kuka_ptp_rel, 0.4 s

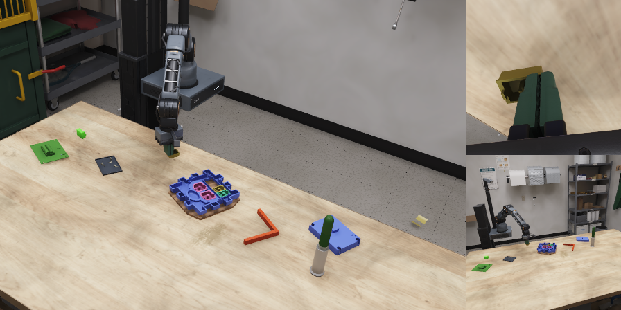R joints 58 52 73 0 55 -33, 353 -480 851, -1 1 -100, -43 -90 0, 1. Torso joints 480. Base. Camera 1385 -1824 1964, -40 73 -55, 85 53 8

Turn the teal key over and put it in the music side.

PTP_REL {A1 -4.16, A2 8.38, A3 -17.02, A4 0.34, A5 8.41, A6 3.27}
GRIP(0.0)
